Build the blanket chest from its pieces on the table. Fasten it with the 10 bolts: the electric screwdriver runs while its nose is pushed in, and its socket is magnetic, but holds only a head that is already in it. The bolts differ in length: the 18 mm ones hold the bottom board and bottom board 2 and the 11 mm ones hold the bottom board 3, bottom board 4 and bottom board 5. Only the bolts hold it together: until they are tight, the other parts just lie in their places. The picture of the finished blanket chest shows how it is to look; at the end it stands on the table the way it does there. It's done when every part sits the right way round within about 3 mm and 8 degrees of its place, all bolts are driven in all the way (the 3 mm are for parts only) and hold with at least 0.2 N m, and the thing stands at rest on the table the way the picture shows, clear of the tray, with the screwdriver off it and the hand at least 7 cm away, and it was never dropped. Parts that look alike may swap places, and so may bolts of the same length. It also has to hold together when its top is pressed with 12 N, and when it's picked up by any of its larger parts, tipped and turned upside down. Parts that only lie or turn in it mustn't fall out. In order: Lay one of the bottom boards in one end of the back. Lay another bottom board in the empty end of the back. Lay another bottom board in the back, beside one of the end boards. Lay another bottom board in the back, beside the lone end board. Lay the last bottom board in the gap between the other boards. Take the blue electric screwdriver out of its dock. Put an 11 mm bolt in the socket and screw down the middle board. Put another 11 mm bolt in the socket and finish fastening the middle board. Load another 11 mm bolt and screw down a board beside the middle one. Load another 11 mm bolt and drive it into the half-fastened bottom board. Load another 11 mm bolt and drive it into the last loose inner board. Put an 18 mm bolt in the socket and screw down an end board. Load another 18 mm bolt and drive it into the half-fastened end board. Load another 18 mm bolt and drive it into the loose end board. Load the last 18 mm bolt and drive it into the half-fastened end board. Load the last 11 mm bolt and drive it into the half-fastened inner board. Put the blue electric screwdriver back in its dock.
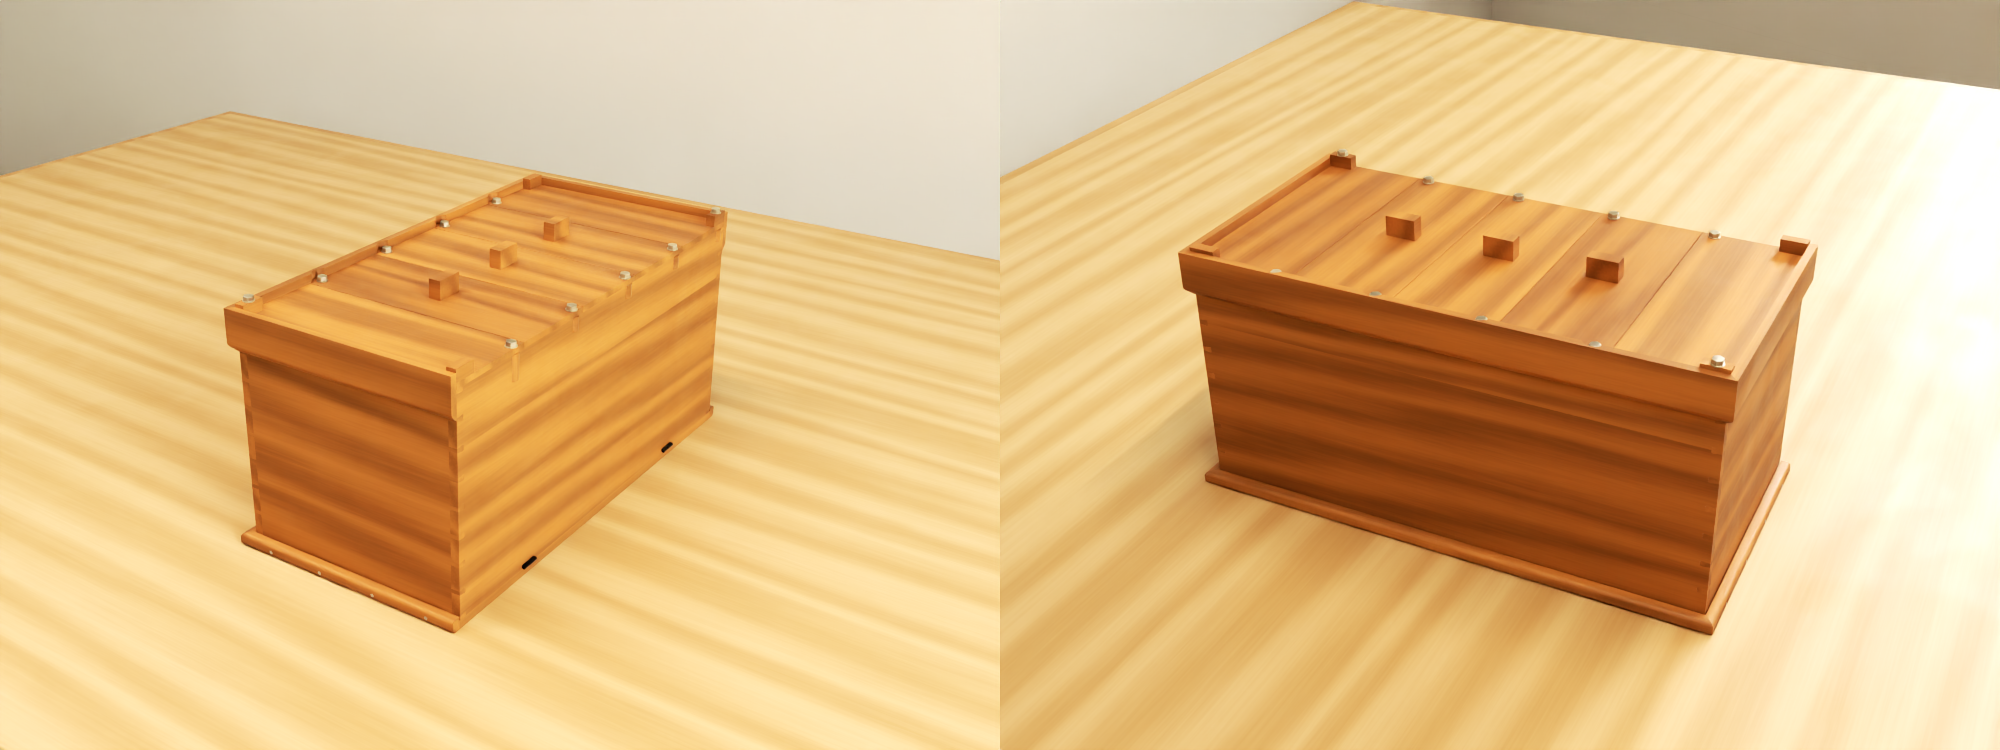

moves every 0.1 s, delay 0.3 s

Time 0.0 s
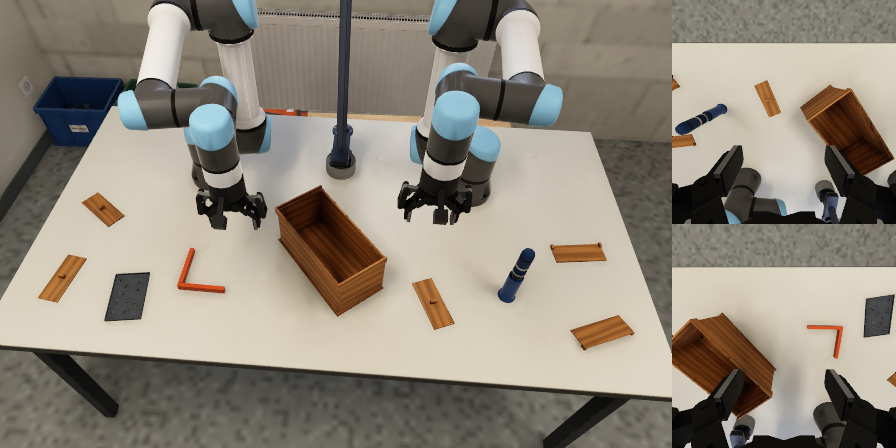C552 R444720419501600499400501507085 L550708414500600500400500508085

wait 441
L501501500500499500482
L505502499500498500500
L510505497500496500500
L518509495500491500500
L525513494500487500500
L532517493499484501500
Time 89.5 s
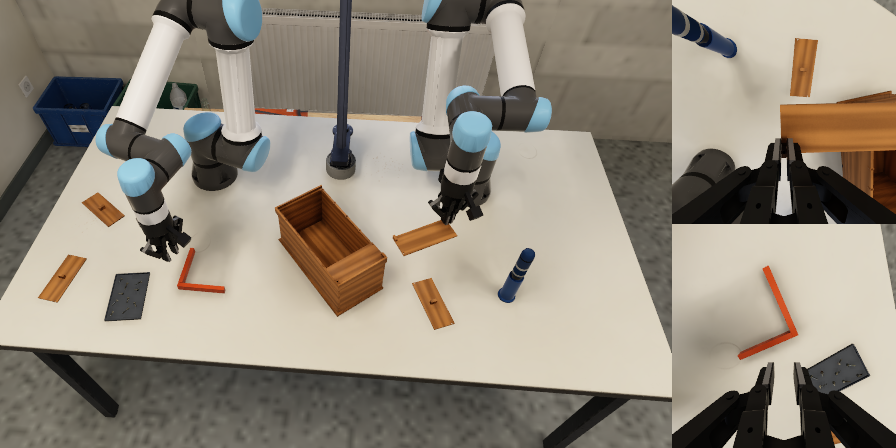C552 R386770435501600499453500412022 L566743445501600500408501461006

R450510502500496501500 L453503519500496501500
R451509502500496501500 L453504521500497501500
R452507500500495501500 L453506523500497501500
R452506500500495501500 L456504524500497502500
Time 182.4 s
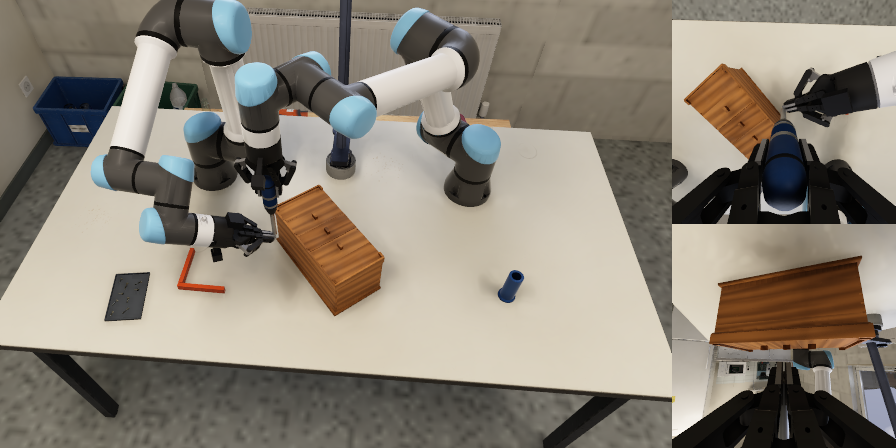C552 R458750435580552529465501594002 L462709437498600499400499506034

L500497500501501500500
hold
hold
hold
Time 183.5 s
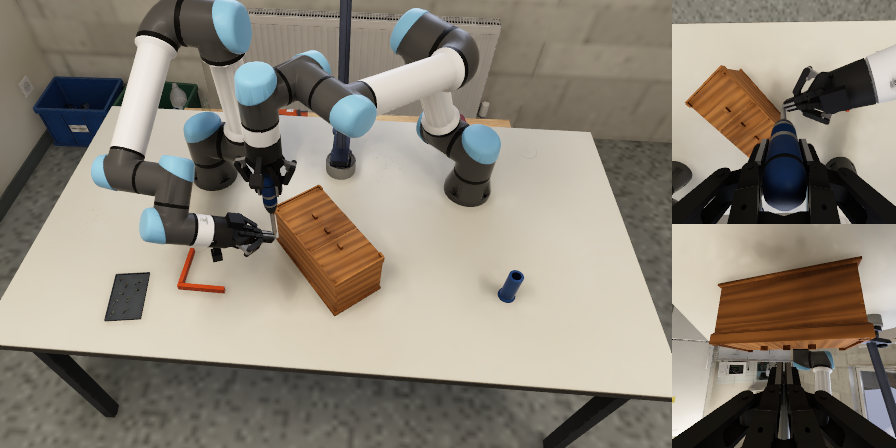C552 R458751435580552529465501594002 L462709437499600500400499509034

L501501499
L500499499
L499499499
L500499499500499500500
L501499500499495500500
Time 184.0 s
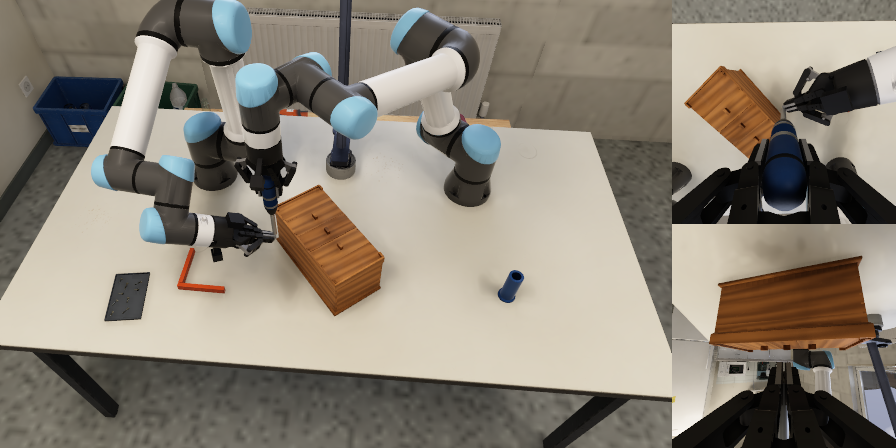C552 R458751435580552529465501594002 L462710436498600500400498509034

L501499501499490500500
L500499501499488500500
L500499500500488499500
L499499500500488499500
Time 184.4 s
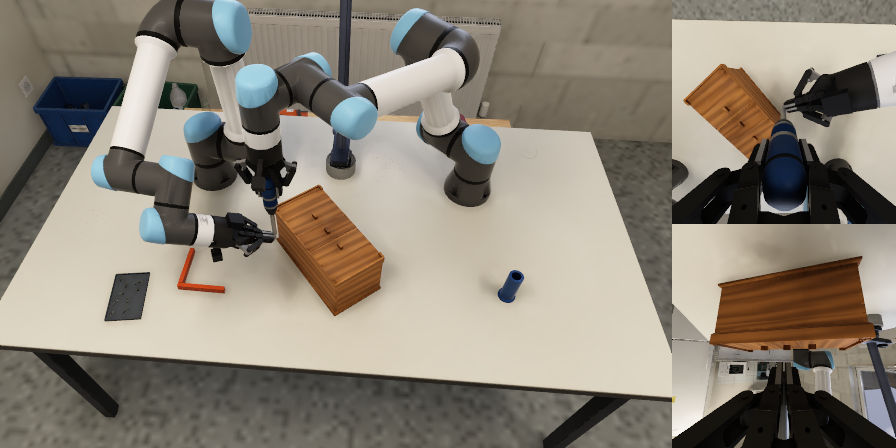C552 R458751435580552529465501594002 L462710436498600500400498502034

L500499501500488500500
L500499501500488500500
L500499500500488500500
L499499500500488500500
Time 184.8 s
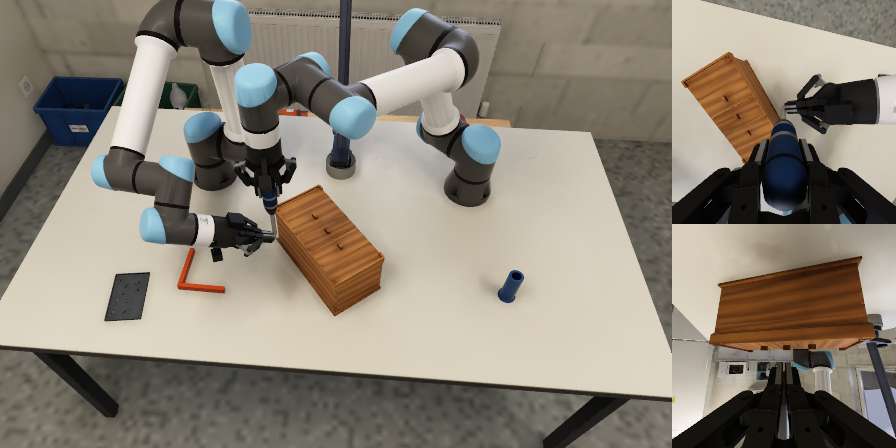C552 R458751435580552529465501594002 L462710436499600499401498483034

L499499500500488500500
L499499500500488500500
L500499500501489500500
hold
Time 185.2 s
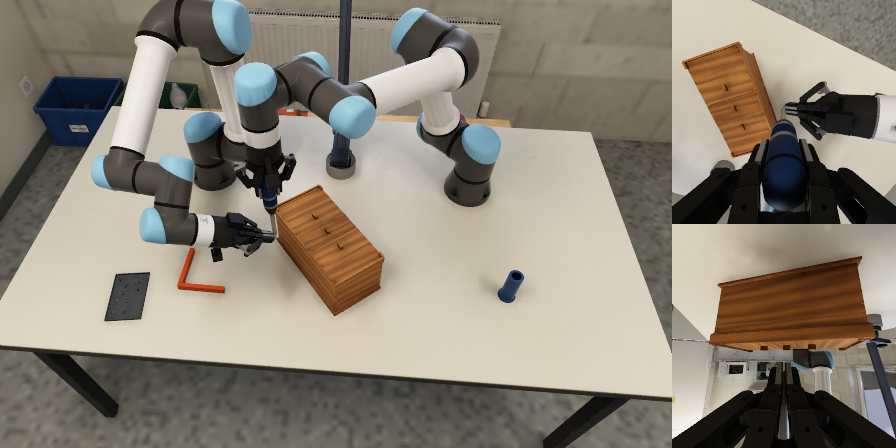C552 R458751435580552529465501594001 L462710437499600499406499465034

hold
L500499500500502501500
L500499500500504500500
hold
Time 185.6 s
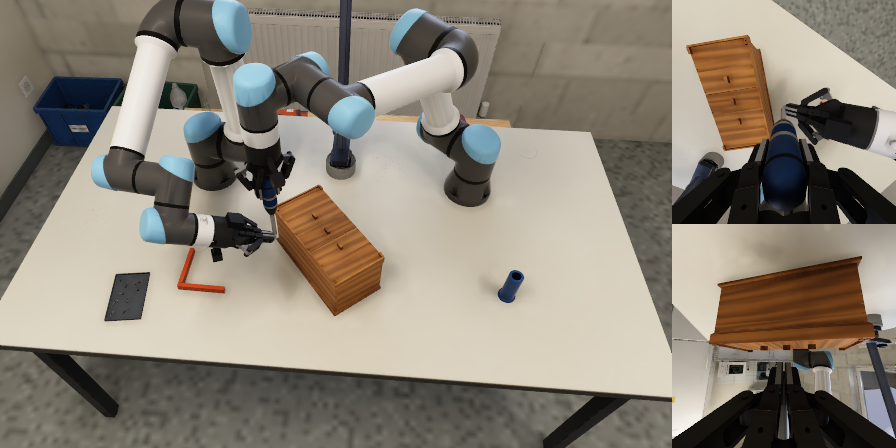C552 R458751435580552529465501594002 L462710436499600499410499457034

hold
hold
hold
hold
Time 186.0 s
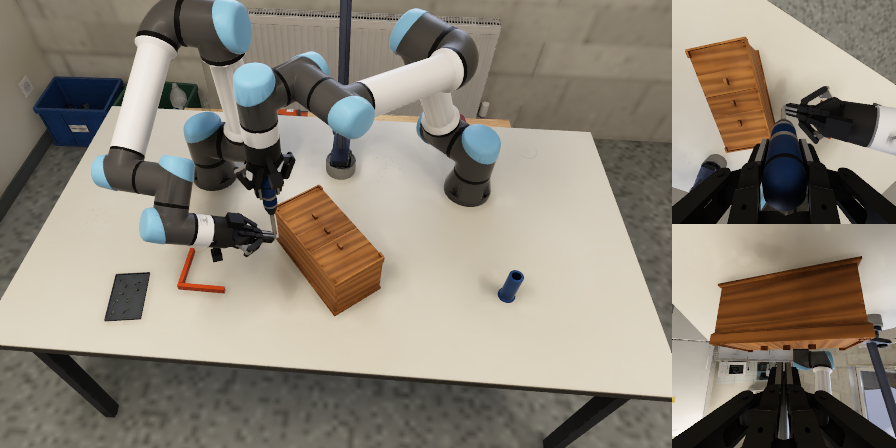C552 R458751435580552529465501594002 L462710436499600499408499460034

hold
hold
hold
hold
hold
hold
hold
hold
hold
hold
hold
hold
hold
hold
hold
hold
L500498500
L500497500
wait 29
L500499500
L500500500
hold
hold
hold
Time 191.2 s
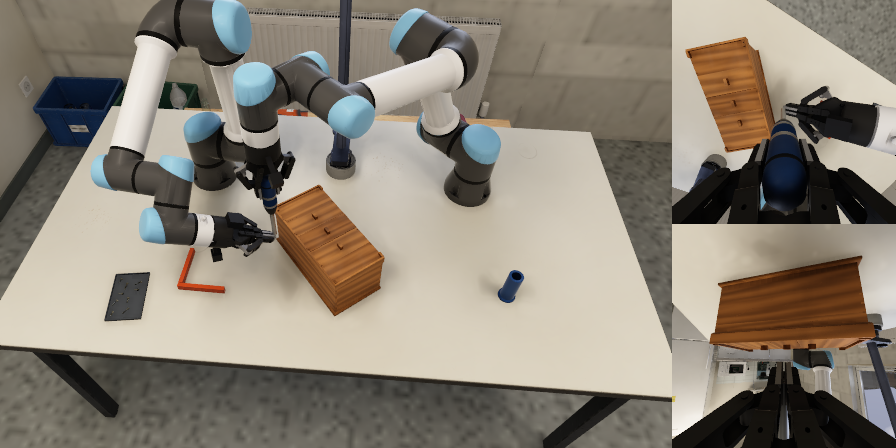C552 R458751435580552529465501594002 L462709436499600499408499460034

R500501500500500500514
hold
hold
R496500499500500500489
R490501496
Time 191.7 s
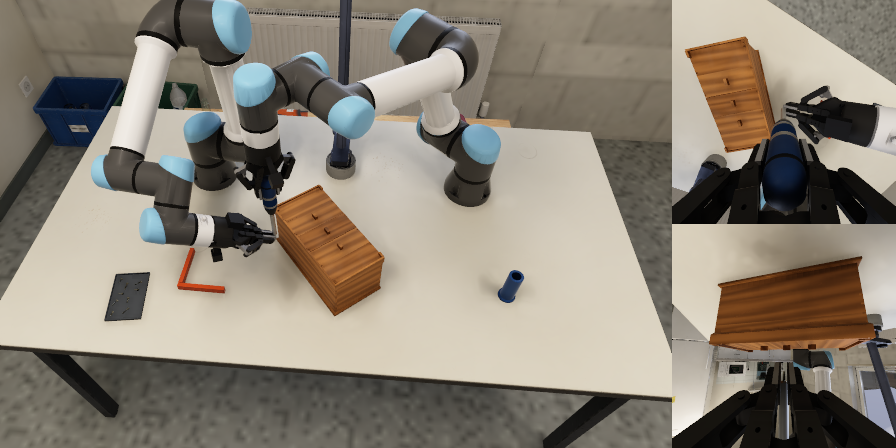C552 R458751435580552529465501594019 L462710436499600499408499460034

R480503493 L501498500
R470506490500501502500 L501496500
R463510490498503507500 L502492501500501500500
R461513493496504511500 L503491503500503500500
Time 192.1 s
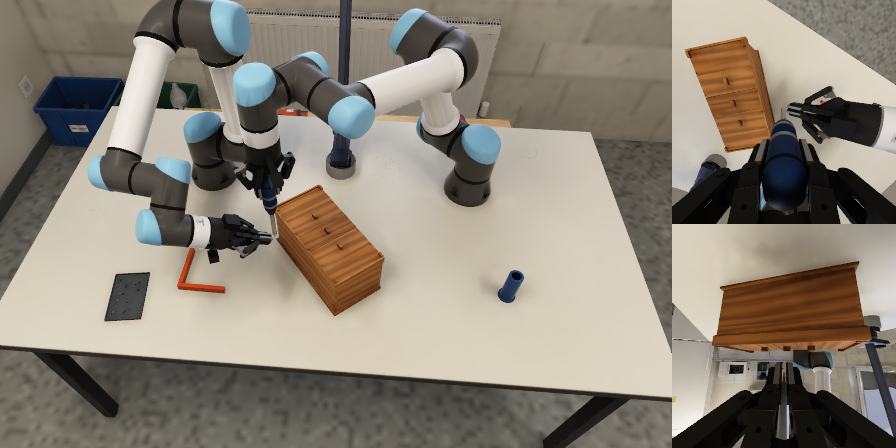C552 R454751433580552529465501594007 L462709436499600499408499460034

R459515496495505514500 L507494506500505500500
R458516498495506516500 L512500509500507500500
R458516499495506518500 L517502511500510500500
R459518499496506518500 L521502512500512500500
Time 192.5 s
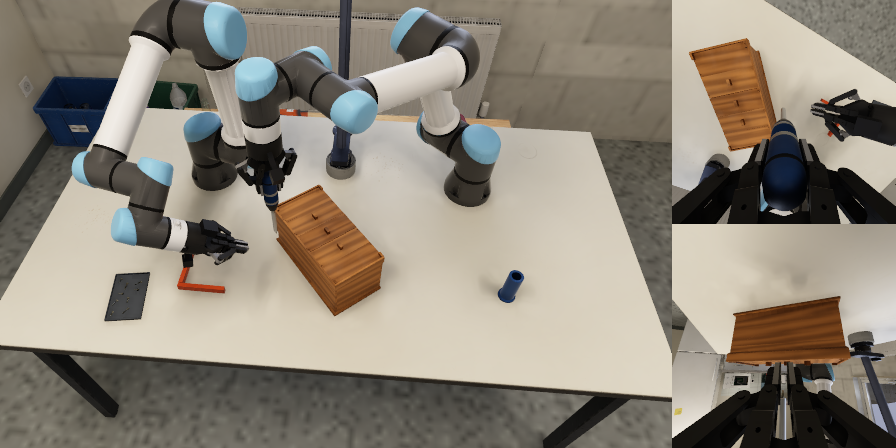C552 R439756430575562523469501595006 L463707437499600499407499463034

R460518497496506518500 L524503514500513500500
R460519496496506518500 L527504517500514500500
R459518496497507519500 L530506520500516500500
R459518497497507519500 L532507521500517500500
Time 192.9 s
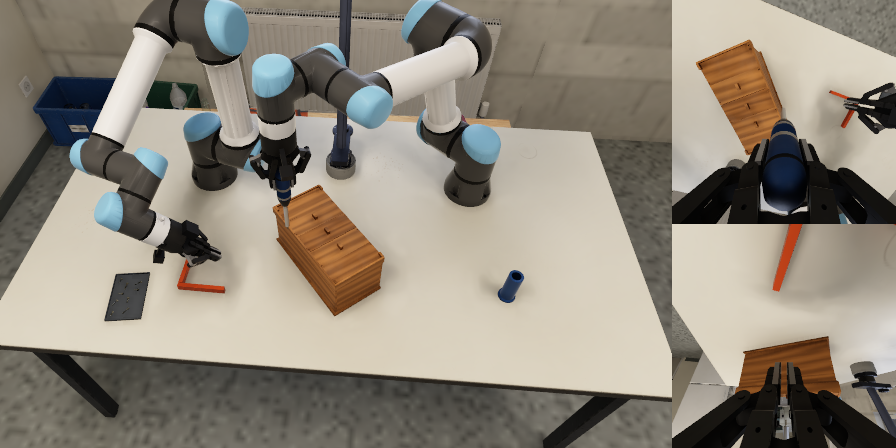C552 R419764429558581511479501598006 L472709443499600500402498480034

R459517497497506518500 L532506520500517499500
R460518497498506518500 L530505519500517499500
R458517496499507519500 L528506518500517500500
R456516496499507519500 L527506517500516500500
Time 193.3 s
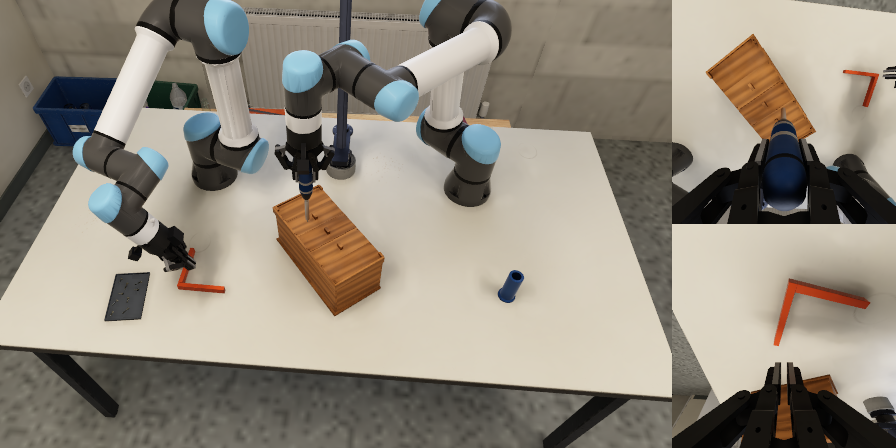C552 R401772427537593503488501599006 L486712452498600500400498505034

R457516497499506518500 L524504515500513499500
R458517497499506518500 L522503513500512499500
R460517497500506518500 L518503511500510499500
R460517496500506519500 L515503510500508500500
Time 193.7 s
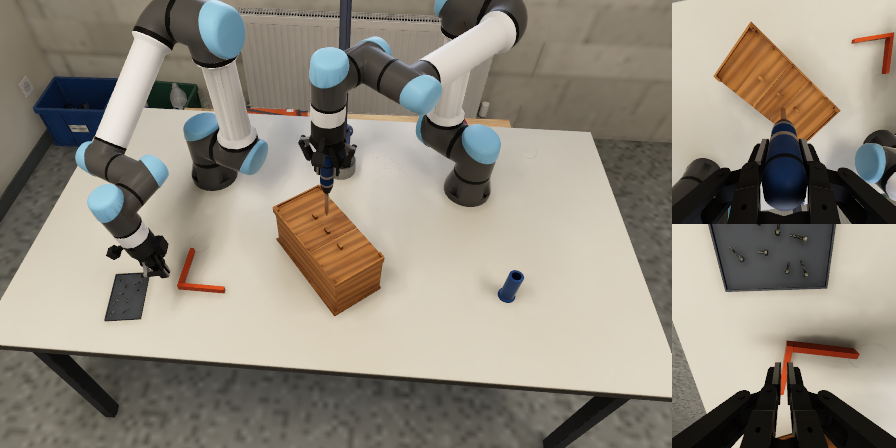C552 R382779425512599500498501600006 L497715459498600500404498528034

R459519495501506519500 L512502508500507500500
R460519495501506518500 L510501506500505500500
R464516497501505516500 L507501504500503499500
R471512500501504513500 L504499503500502500500
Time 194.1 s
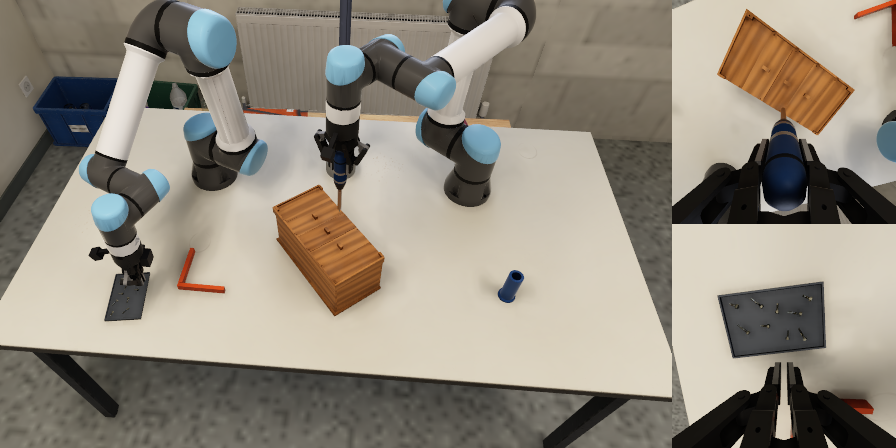C552 R364787423486599500507501600006 L504716464498600500409498541034

R479508501501503510500
R487505501500502507500
R494502500
hold
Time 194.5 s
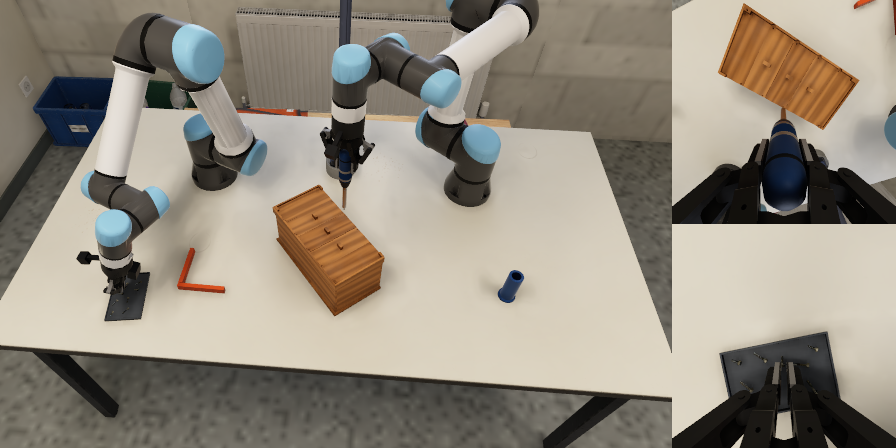C552 R351793423469595504513500599006 L506717465498600500410498544034

hold
hold
hold
hold
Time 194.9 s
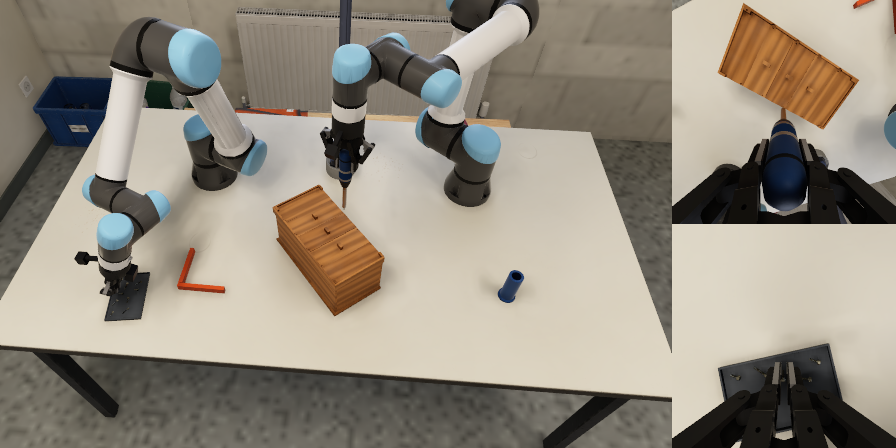C552 R350793423466594504514501599006 L506717465498600500410498544034

hold
hold
hold
hold
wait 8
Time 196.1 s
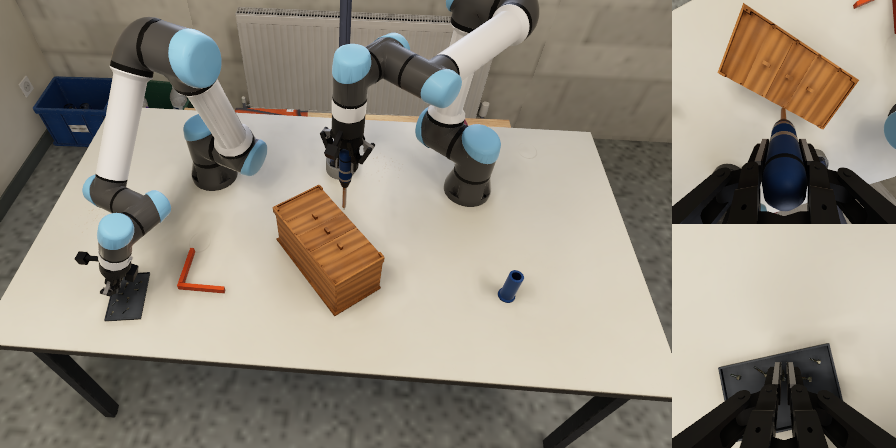C552 R350793423466594504514501599006 L506717465498600500410498544034

hold
hold
hold
hold
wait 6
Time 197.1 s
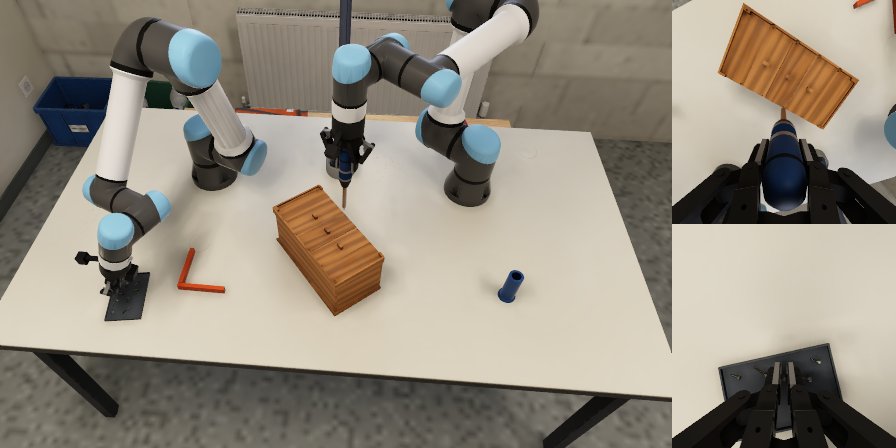C552 R350793423466594504514501599006 L506717465498600500410498544034

hold
hold
hold
hold
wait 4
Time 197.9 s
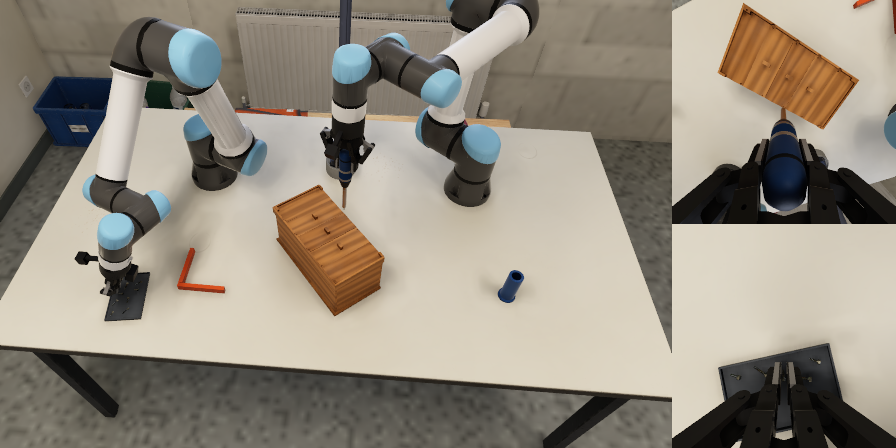C552 R350793423466594504514501599006 L506717465498600500410498544034

hold
hold
hold
hold
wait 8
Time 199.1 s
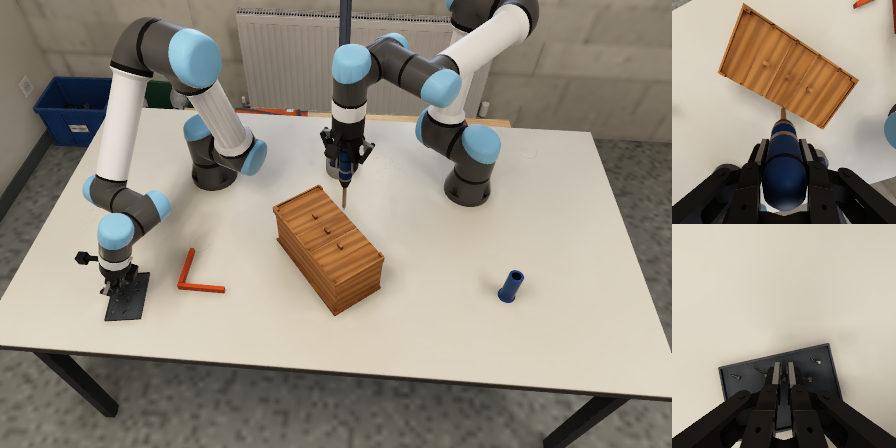C552 R350793423466594504514501599006 L506717465498600500410498544034

R500501500 L500501500
R500503500 L500504500
R500504500500499500500 L501505500
R500503500 L501505500
R500503499500499500500 L501505500
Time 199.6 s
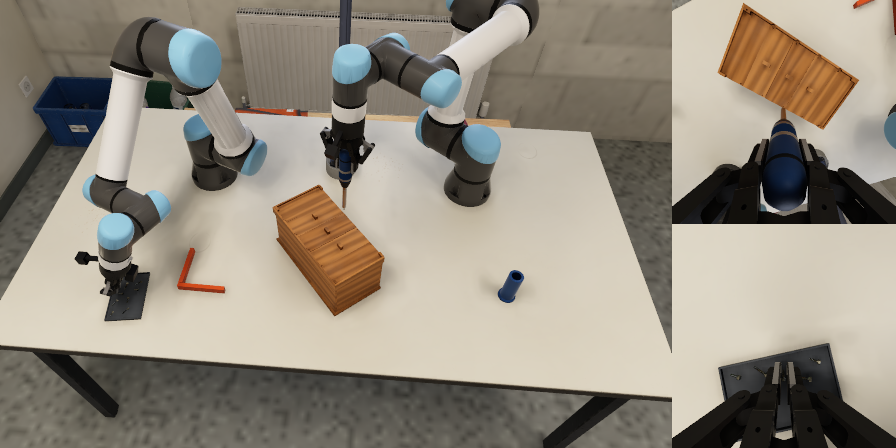C552 R350793423466594504514501599006 L506717465498600500410498544034

R500503499 L501505500
R501502500500499500500 L501504500
R501502500 L500504501
R500502500 L500503501
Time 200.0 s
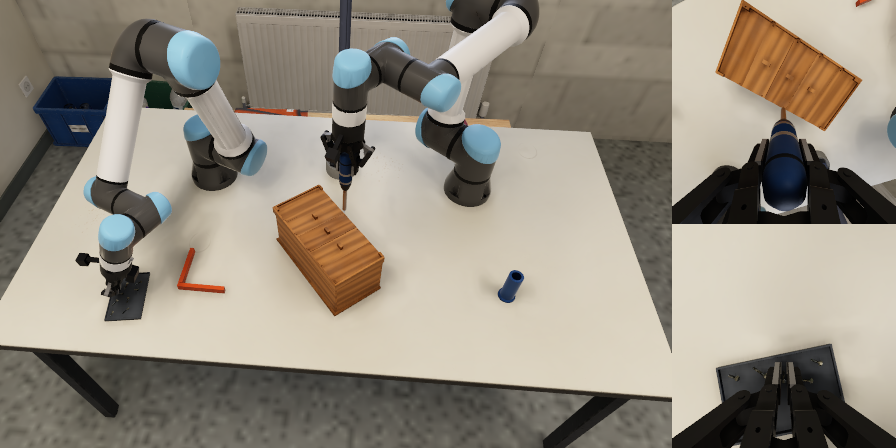C552 R350795423466594503513501599006 L507720465498600500410498544034

R500502500 L500502501
R500502500
R500502499 L500500500
R500502499 L500501500
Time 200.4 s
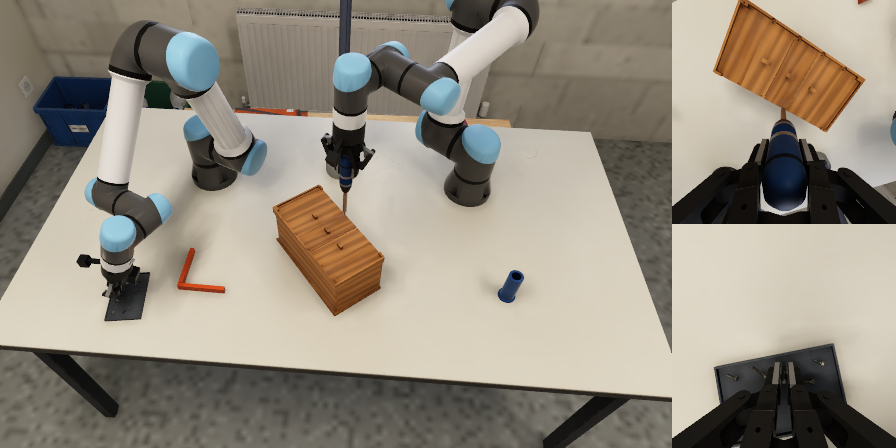C552 R350796423466594503512501599006 L507722465498600500410498544034

R500502500
L500500500
R499501500 L500500499
hold
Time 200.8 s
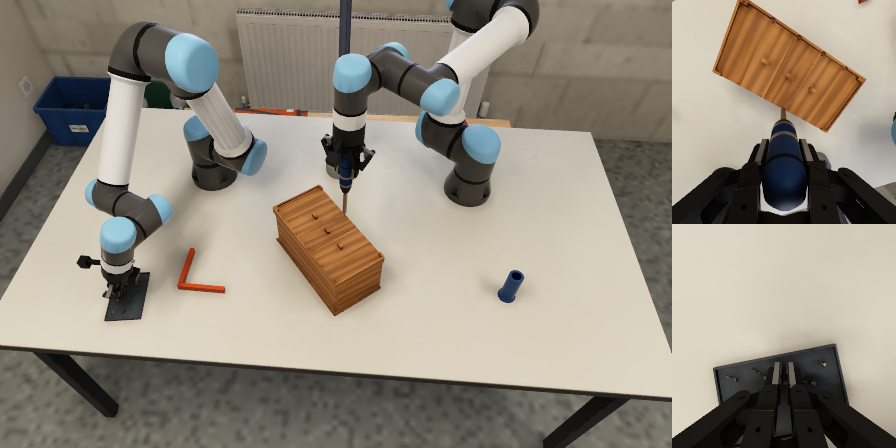C552 R350797423466594503512501599006 L507723466498600500410498544034

L501500500
L501500501
hold
hold
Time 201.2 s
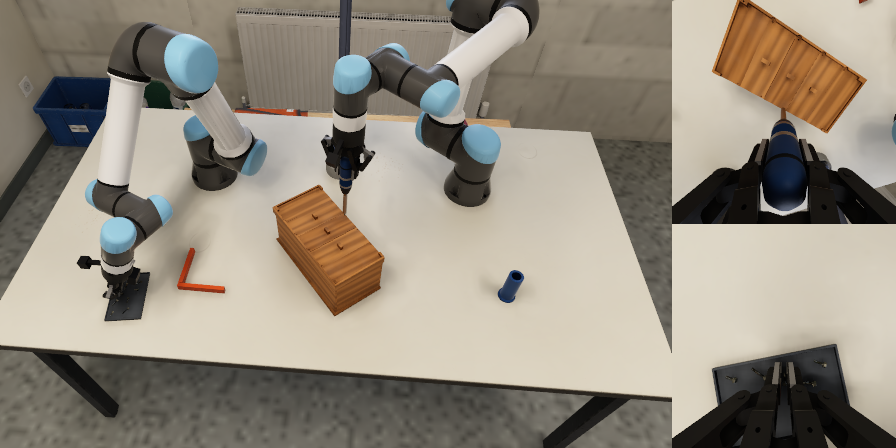C552 R350797423466594503512501599007 L507723465498600500410498544034

L498499500
hold
L500499499
hold
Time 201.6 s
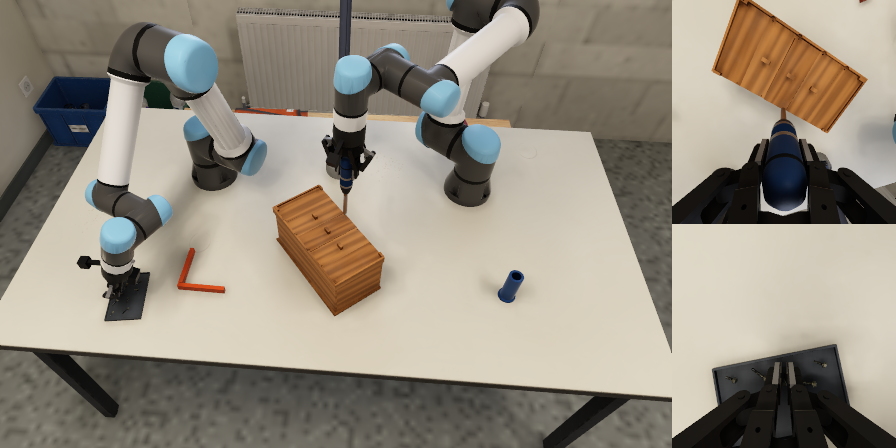C552 R350797423466594503512501599006 L507723466498600500410498544034

L500500500
hold
hold
hold
